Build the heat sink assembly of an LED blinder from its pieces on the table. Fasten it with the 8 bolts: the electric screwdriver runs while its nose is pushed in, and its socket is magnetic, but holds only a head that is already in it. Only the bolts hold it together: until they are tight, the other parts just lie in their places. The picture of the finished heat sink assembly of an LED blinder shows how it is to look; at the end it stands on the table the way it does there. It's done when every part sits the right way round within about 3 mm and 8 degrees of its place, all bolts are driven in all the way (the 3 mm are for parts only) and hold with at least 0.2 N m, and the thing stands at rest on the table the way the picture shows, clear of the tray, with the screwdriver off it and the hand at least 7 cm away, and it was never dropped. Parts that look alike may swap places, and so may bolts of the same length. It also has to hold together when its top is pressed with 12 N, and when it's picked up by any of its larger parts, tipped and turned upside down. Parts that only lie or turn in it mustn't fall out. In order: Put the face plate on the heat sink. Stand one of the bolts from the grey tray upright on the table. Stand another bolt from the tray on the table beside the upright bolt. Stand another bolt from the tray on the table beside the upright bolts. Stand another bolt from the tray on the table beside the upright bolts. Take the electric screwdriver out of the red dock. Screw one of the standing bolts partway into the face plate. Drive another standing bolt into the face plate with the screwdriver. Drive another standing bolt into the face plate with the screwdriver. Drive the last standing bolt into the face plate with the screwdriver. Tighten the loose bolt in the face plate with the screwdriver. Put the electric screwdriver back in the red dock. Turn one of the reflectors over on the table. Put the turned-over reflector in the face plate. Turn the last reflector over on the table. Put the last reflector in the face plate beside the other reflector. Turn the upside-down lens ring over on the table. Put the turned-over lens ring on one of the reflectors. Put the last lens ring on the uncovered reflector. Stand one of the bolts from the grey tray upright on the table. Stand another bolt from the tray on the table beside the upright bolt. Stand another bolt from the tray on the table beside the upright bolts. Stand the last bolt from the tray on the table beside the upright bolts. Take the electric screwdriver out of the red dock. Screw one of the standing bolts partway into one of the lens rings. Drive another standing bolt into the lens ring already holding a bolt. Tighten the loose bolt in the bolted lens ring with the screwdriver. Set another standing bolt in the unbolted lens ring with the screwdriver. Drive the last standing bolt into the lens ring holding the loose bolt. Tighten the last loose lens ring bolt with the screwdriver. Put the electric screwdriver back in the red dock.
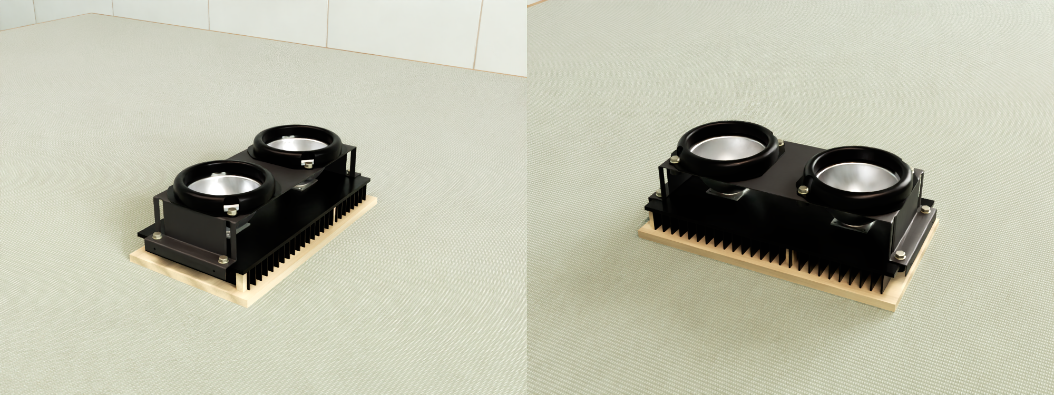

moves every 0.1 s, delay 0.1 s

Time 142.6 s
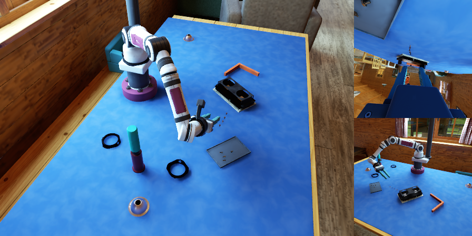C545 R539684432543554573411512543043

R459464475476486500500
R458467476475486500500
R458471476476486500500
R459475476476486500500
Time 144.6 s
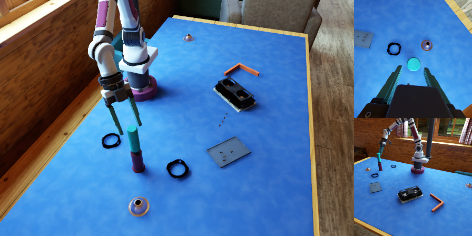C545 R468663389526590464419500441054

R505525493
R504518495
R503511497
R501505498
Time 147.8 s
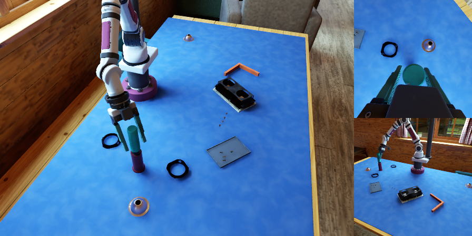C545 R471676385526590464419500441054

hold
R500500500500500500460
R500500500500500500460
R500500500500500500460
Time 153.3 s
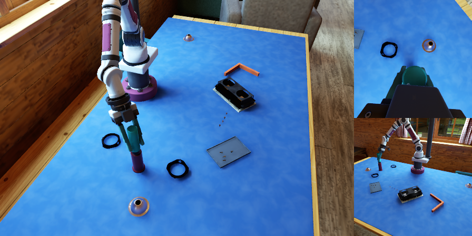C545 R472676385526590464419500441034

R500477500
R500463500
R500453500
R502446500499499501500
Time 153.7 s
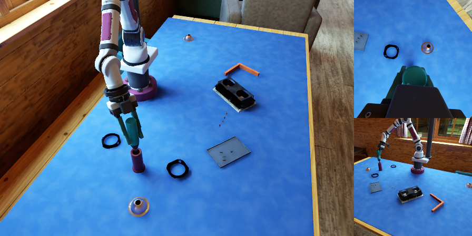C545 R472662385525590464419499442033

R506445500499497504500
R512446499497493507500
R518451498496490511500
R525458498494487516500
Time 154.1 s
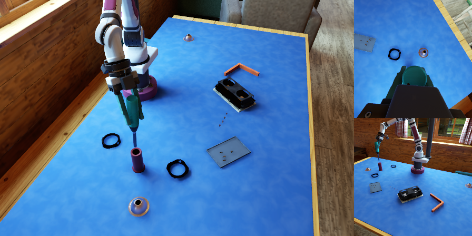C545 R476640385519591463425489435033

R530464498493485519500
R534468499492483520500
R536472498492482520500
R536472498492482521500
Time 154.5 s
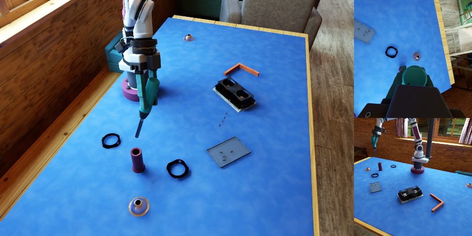C545 R489627384501590456449462423033

R535472499492482521500
R535473499492482521500
R536476499492482521500
R537477499492482521500
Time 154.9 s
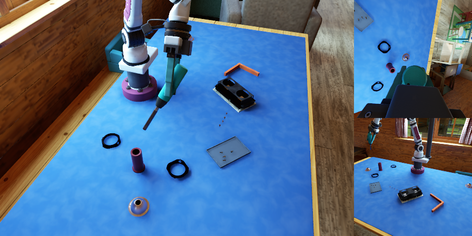C545 R504616384487582444485443419033

R537478498492482521500
R537478497492482521500
R537480497492482521500
R537482497492482521500
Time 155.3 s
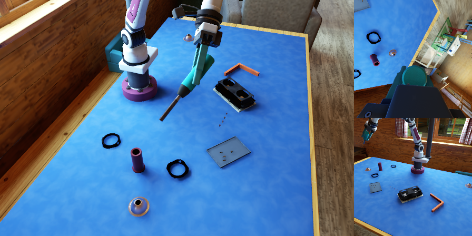C545 R519607383479569431525436428033

R535485498492483520500
R531488498493485518500
R525491498494488514500
R517497499496492510500
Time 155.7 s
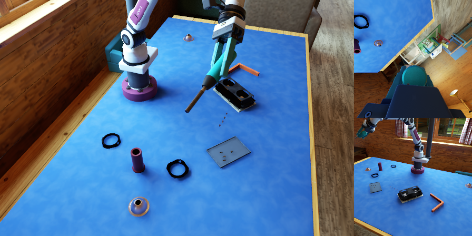C545 R532602381478556420556440442033

R511502500497494506500
R505508500499497503500
R502509501
hold
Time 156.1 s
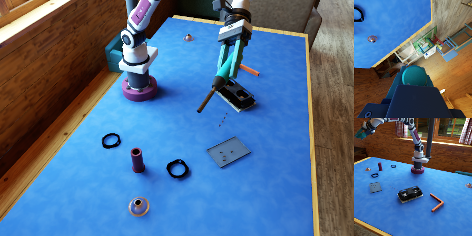C545 R535604381479553418562442447033

hold
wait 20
R500500501
R501503504501500499500
R504508508503500497500
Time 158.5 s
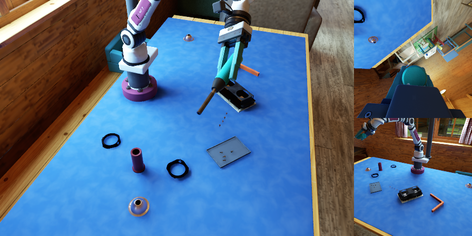C545 R535605382479554418562442447033

R507514516507501495500
R509520523510501493500
R511527532513501491500
R512533539516501489500
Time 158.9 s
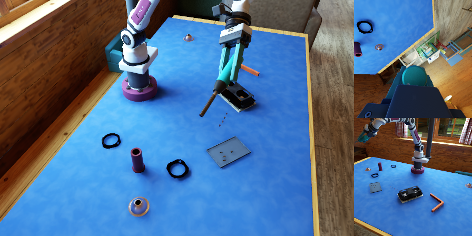C545 R538612389483564425556444440033

R513536543518502488500
R515537545519502487500
R517538546519502486500
R517537545519502486500
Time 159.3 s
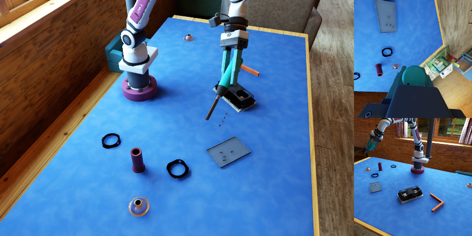C545 R544628407495582443545451425033

R517536544519502487500
R517535543519501487500
R517536544519501487500
R516536545519502486500
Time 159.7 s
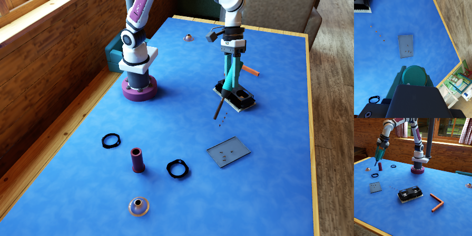C545 R552643426511594467535465413033

R515535545519502486500
R515534543519502487500
R514532543518502488500
R513529541517501488500
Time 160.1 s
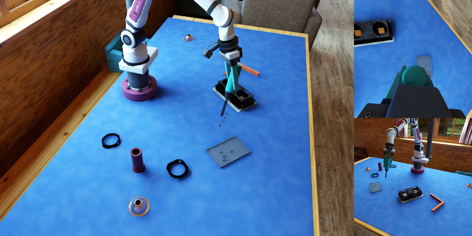C545 R558659445529596492527484405033

R511523534514501490500
R509518525511501492500
R505515516507501495500
R502513508504500497500
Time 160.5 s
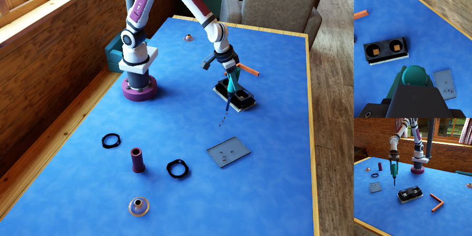C545 R563668458541591508524498403033

R501509503
R501505501
R500502501
hold
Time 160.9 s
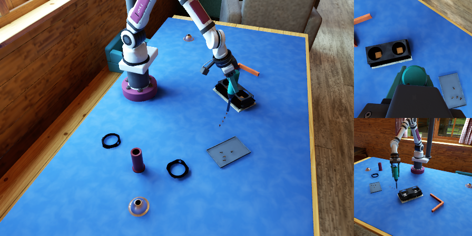C545 R563672459542590510525500403033

hold
hold
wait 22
R499502500
R499504500
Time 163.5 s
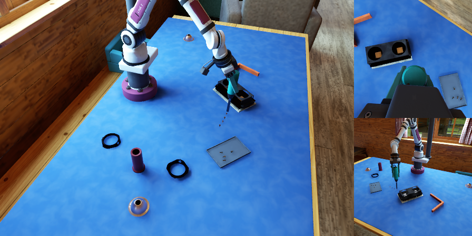C545 R563672459543590510525500403033

R499505500
R499505500
hold
R499500500
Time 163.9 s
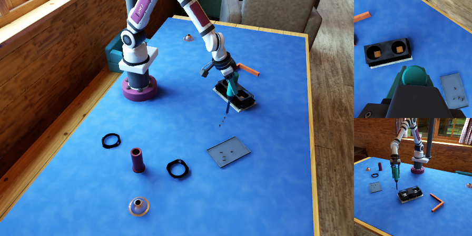C545 R563674459543590510525500403033

hold
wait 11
R500500500
R500501500
hold
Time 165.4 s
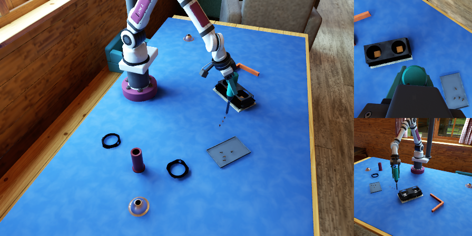C545 R563675459542590510525500403033

R500500500
hold
hold
hold
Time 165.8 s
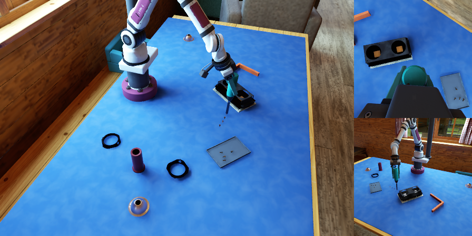C545 R563675459542590510525500403033

hold
R499500500
hold
hold
hold
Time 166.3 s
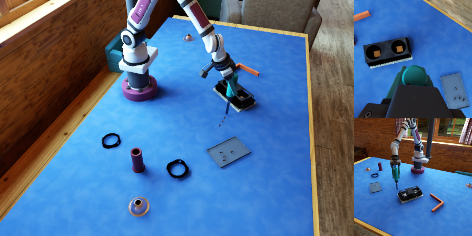C545 R563675459543590510525500403033

hold
hold
hold
hold
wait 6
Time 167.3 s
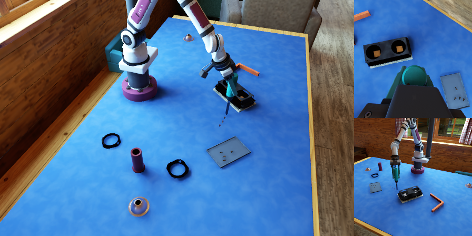C545 R563675459542590510525500403033

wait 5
R500498500
R500493500
R499487500
R499479502500499500500
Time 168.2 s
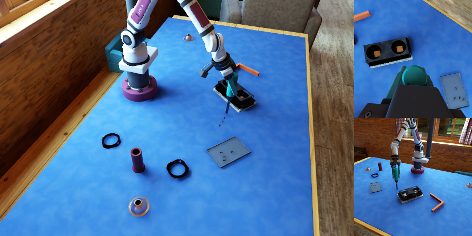C545 R563673459543590510525500403033

R499474505500496500500
R498476511501491500500
R497480518501486499500
R497482526500480499500
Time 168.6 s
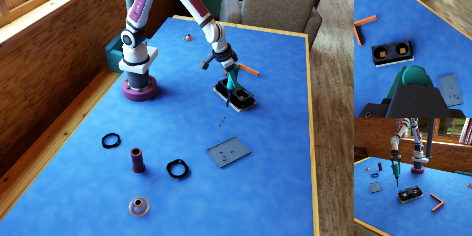C545 R562664463541590514533500406033

R496483532500475500500
R495484536501472500500
R494486539501470500500
R493489540500469500500
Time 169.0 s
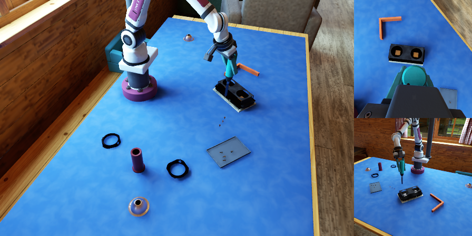C545 R560657476534590528564500423033

R493491539500469500500
R493493538501469500500
R493496538501469500500
R493500537501470500500
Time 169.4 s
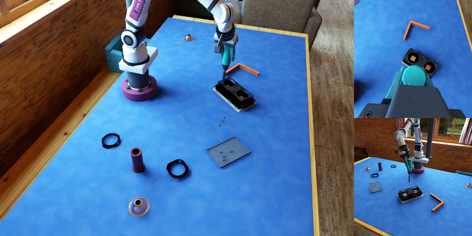C545 R557654492519590539591500458033

R494504535501472500500
R495507529501475500500
R496511523501480500500
R497517515501486500500
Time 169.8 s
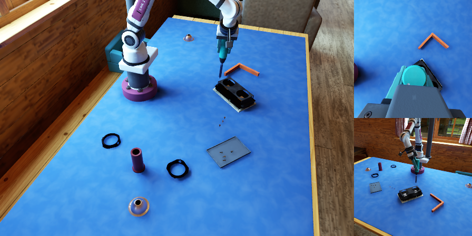C545 R554656504502590544600500495033

R498521508501492500500
R499521503
R500518500500499500500
R501512499
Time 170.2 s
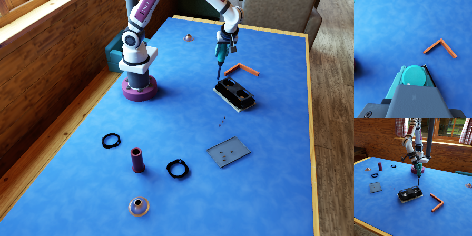C545 R554665508497589545600500505033

R501506499
hold
R500500500
hold
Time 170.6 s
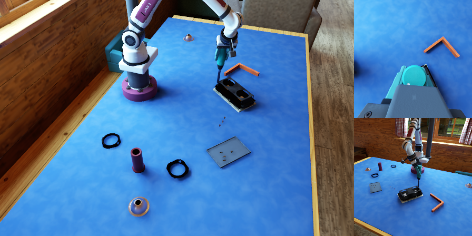C545 R554668507497590544600500506033

hold
hold
hold
hold
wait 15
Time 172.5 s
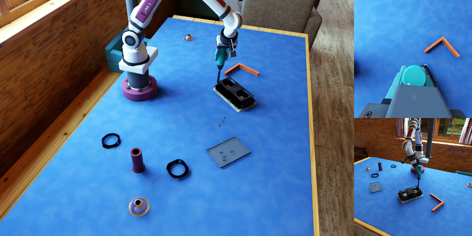C545 R554668507497590544600500505033

hold
hold
hold
hold
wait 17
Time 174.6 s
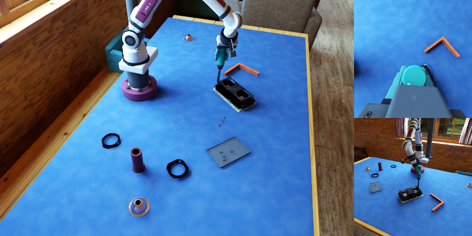C545 R554668507497590544600500505033

hold
hold
hold
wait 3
R500501499
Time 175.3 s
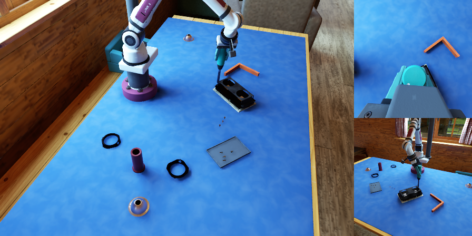C545 R554668507497590544600500505033

R501503499
R501504499
R501503499
R500502500
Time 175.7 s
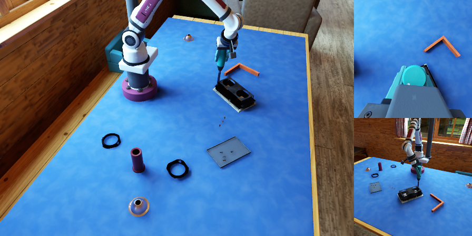C545 R554670507497589545600500506033

R500501500
R500501500
R500501500
R500501500
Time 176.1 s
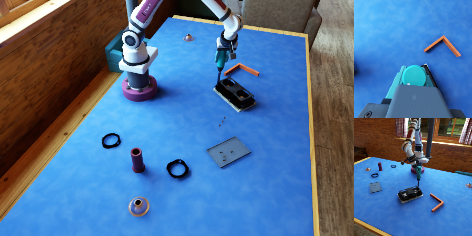C545 R554670507497590544600500505033

hold
R500499500
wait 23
R500500501
hold
R501501501
hold
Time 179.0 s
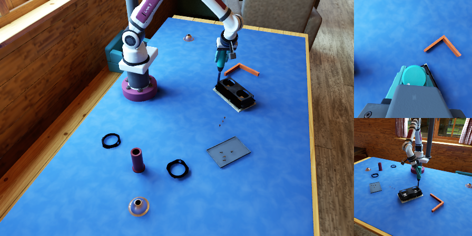C545 R555670507497590544600500505033

R500501500
hold
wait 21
R500500501
hold
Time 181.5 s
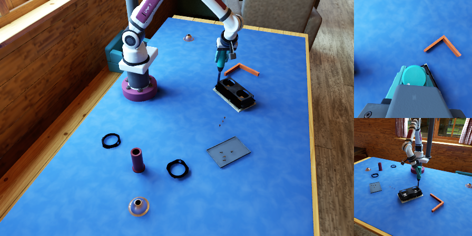C545 R555670507497590544600500505033

hold
R500500501
hold
R500500500
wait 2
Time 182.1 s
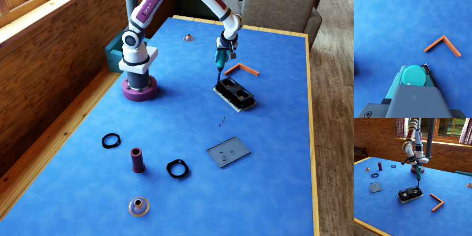C545 R554670507497590544600500506033

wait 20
R500501501
R500502501
R500503501
R500503501
R500503501
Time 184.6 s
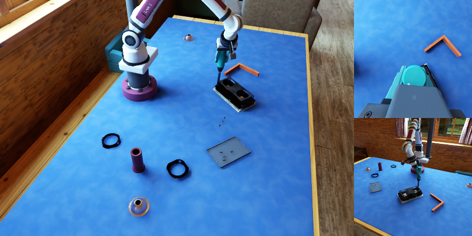C545 R555671507497590544600500505033

hold
hold
R500503501
hold
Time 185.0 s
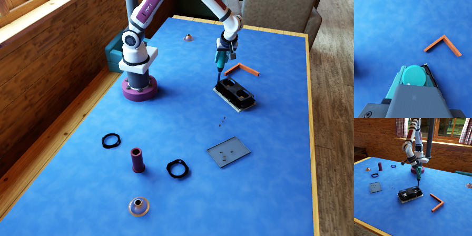C545 R555671507497590544600500505033

hold
hold
R500503501
hold
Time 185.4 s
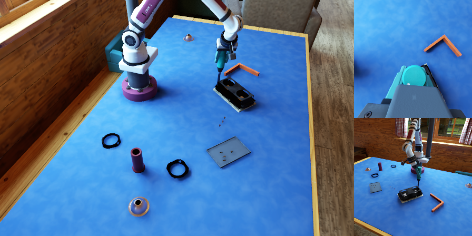C545 R555671507497590544600500505033

hold
hold
hold
R500500500
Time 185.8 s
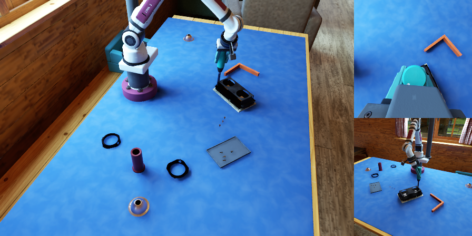C545 R555671507497590544600501505033

R500499500
hold
hold
hold
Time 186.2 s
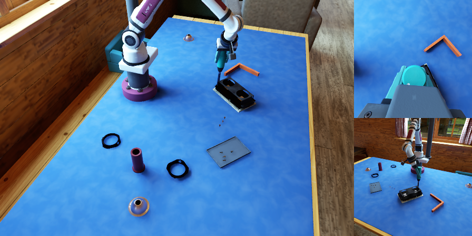C545 R555671507497590544600500505033

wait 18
R500500501
R499499501
R499498501
hold
hold
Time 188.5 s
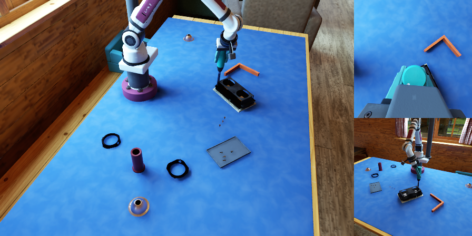C545 R554671508498590544600500506033

hold
hold
hold
hold
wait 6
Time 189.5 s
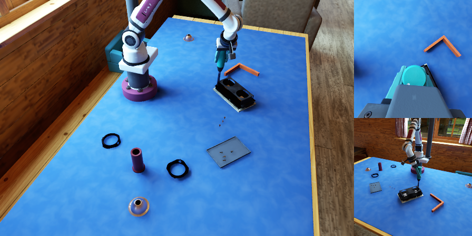C545 R554671508498590544600500505033

hold
hold
hold
hold
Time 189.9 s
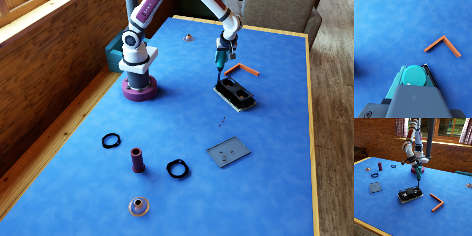C545 R554671508498590544600500505033

hold
hold
hold
hold
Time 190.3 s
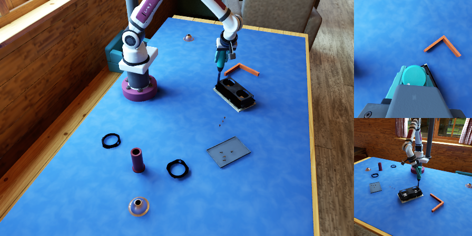C545 R554671508498590544600500505033

hold
R500499500
hold
R501500500
hold
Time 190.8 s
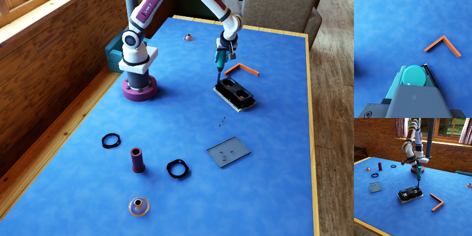C545 R554671508498590544600500505033

R500501500
R500503501
hold
R500502500
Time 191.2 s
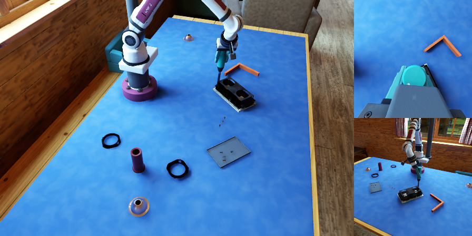C545 R555671508497590544600500505033

R499502500
hold
hold
hold
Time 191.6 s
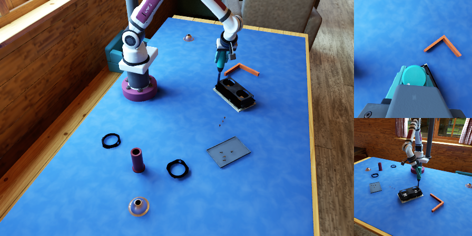C545 R554671508498590544600500505033

hold
hold
R500501500
R500499500
R500499500
